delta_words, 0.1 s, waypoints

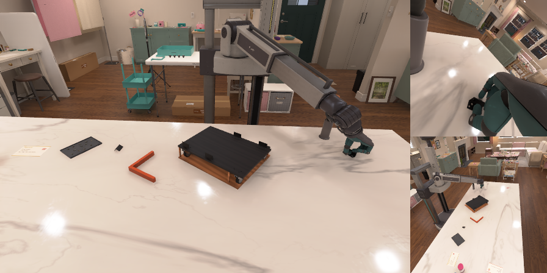R 629 571 788, 0 100 0, 98 0 21, 2, tips 17 32 104, 18 63 105, 6 37 87, -9 31 78, -18 33 71. Base. Camera 573, 0 52 86, 100 1 0

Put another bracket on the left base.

R right 0 close 2t500505500i500495499m500500500r500500499l500500500 B500500500
